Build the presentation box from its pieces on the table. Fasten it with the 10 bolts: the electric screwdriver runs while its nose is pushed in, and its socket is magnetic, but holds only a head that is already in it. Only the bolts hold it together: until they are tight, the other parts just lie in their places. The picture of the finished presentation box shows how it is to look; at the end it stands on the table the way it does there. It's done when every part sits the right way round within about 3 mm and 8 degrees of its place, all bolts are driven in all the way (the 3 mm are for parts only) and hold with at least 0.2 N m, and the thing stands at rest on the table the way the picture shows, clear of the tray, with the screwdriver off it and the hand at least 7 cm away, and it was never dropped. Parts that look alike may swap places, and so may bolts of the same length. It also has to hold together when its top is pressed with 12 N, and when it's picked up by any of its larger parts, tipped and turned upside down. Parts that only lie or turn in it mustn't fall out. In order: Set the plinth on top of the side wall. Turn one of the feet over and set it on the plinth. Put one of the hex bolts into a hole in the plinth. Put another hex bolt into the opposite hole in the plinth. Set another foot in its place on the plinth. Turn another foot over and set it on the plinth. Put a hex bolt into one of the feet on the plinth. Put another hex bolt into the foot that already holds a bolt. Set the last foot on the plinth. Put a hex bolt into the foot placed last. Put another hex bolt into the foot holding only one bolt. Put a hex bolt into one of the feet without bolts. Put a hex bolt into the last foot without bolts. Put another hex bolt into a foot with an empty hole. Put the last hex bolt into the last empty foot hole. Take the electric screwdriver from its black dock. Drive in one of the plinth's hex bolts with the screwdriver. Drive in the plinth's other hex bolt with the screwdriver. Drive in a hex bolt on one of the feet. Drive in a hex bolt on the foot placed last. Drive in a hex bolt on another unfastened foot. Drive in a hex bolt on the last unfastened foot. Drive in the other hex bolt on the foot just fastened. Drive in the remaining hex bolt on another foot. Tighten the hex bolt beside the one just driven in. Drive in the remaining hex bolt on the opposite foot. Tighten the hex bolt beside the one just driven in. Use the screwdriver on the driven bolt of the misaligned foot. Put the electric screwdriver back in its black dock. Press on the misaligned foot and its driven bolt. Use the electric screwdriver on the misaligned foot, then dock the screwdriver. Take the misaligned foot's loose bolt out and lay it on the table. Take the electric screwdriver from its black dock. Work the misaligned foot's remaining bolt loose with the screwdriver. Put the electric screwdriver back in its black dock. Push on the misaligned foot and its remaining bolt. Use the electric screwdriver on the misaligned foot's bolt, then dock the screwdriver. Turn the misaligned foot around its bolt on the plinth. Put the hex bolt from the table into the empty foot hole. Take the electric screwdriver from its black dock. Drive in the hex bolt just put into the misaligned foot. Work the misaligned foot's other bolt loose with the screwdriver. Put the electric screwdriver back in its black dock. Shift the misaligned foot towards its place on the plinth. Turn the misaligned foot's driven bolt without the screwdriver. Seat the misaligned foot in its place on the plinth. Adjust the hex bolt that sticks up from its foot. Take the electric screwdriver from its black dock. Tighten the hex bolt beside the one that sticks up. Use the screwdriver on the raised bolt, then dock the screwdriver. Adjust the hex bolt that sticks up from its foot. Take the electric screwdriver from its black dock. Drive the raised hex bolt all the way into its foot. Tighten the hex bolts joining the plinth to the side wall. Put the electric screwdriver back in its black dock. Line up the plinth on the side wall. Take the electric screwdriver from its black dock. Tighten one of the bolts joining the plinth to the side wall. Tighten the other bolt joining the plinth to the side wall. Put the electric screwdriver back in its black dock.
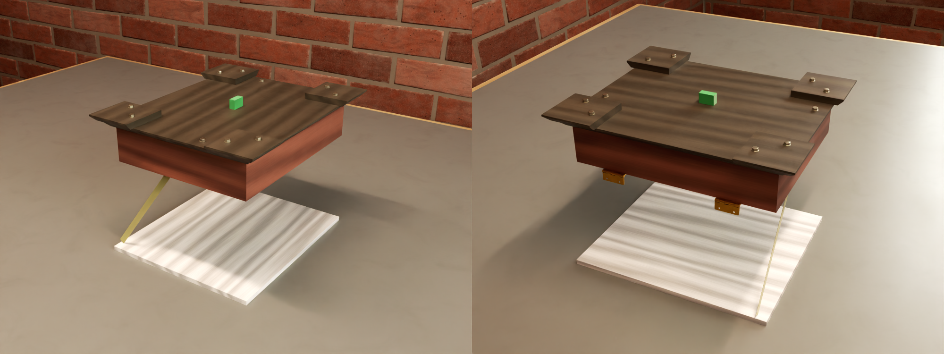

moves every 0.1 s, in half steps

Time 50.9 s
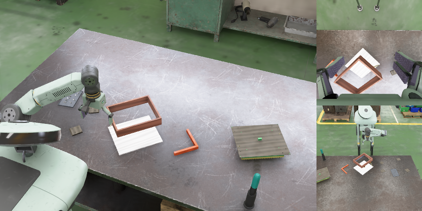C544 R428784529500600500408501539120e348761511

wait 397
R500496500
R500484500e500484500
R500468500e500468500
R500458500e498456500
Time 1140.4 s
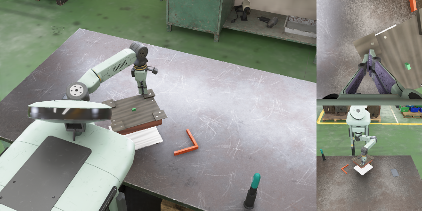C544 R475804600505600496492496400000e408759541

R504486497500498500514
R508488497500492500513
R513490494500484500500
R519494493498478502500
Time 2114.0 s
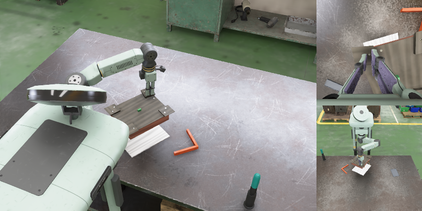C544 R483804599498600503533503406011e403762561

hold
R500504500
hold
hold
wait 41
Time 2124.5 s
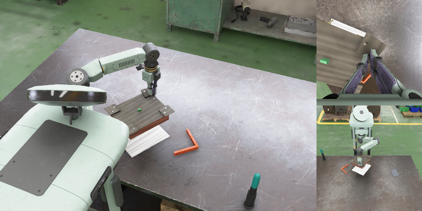C544 R485805599499600500555501584004e406754558

hold
hold
hold
hold
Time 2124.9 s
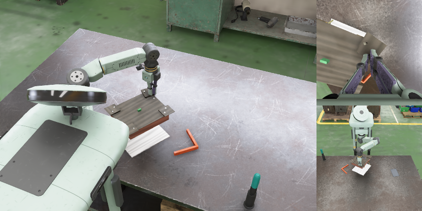C544 R485805599499600500555501584004e406754558

hold
hold
hold
hold
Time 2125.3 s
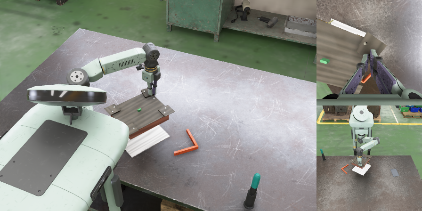C544 R485805599499600500555501584004e406754558

hold
hold
hold
hold
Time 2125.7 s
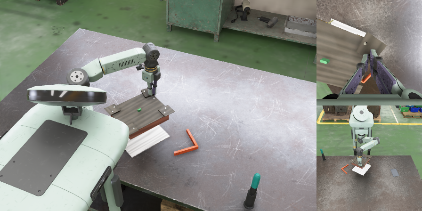C544 R485805599499600500555501584004e406754558

hold
hold
hold
hold
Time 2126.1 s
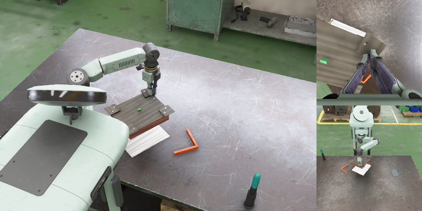C544 R485805599499600500555501584004e406754558

hold
hold
hold
hold
hold
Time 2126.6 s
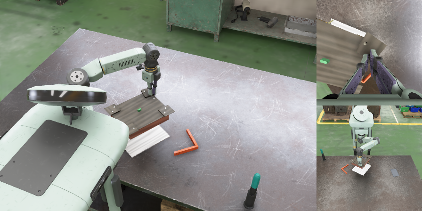C544 R485805599499600500555501584004e406754558

hold
hold
hold
hold
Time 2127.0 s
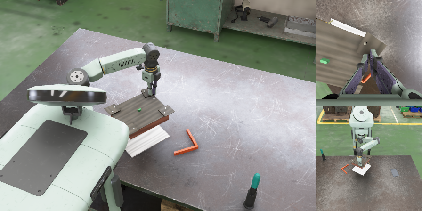C544 R485805599499600500555501584004e406754558

hold
R500500500500500500514
R500500500500500500505
hold
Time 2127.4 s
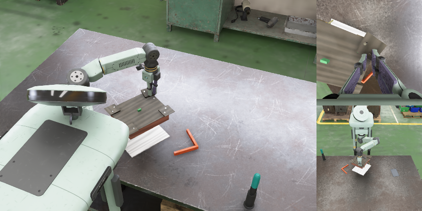C544 R485805599499600500555501584014e406754558

hold
hold
hold
hold
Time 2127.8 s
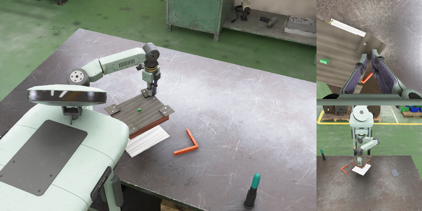C544 R485805599499600500555501584011e406754558

hold
hold
hold
hold
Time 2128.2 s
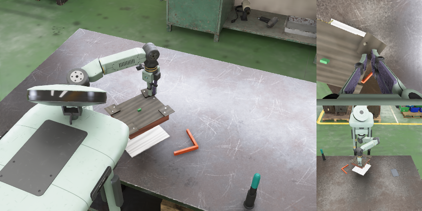C544 R485805599499600500555501584011e406754558

R500498500
R500494500
R498490500500504500500
R496484503500510500540
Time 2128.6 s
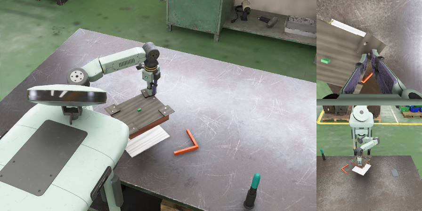C544 R485804599499600500555501583011e406753558

R493484505500522500540
R490486510502536500540
R486490513502548502540
R484492513502556502540
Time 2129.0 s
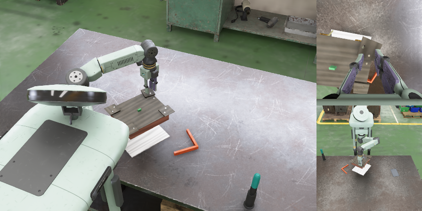C544 R483801601498600501573500568034e405754558

R488494512502550502540
R490496510502540502533
R493498505502526502500
R496500503500512502500
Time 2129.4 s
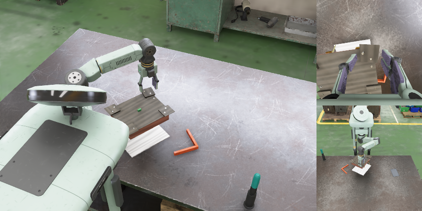C544 R481800603498600503590500544070e404755558

R500500500500504500500
hold
R500500500
hold
hold
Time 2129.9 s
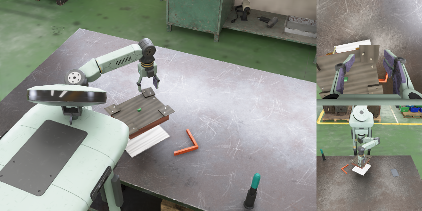C544 R481800603498600503591500542076e404755558

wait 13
R500504500
R500510500500502500500
R500516500
R500518500500502500500
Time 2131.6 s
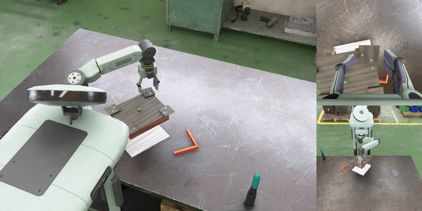C544 R481802603498600503591500541076e404756559

R500518500
R500516500
R500512500
R500510500
